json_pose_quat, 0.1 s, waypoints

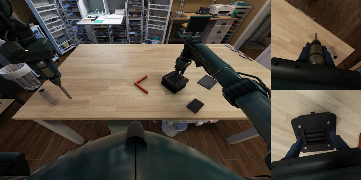R 602 -285 865, 0 0 -100, -66 75 0, 79. L 392 320 1038, 0 -1 -100, -34 94 0, 33. Base. Head 0 48. Camera 108 0 1270, 67 0 -74, 0 -100 0
{"right": {"position": [0.602, -0.285, 0.865], "rotation": [0.001, -0.351, 0.937, 0.000], "gripper": 0.079}, "left": {"position": [0.392, 0.320, 1.038], "rotation": [0.001, 0.174, -0.985, 0.003], "gripper": 0.033}, "base": [0.000, 0.000, 0.000], "head": [0.002, 0.839]}

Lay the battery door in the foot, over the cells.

{"right": {"position": [0.571, -0.301, 0.880], "rotation": [0.001, -0.481, 0.876, 0.000], "gripper": 0.075}, "left": {"position": [0.392, 0.319, 1.039], "rotation": [0.000, 0.172, -0.985, 0.000], "gripper": 0.000}, "head": [0.003, 0.839]}
